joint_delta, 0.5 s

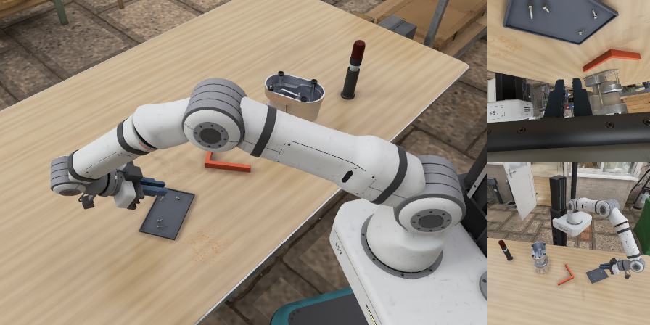R joints 23 64 64 -26 97 -21, 520 -307 872, -77 -15 -62, 13 -99 8, 10. Torso joints 505. Base. Camera 508 372 1679, -19 -65 -74, -96 27 1

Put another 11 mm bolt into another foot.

R454635373437549321500 B500500500
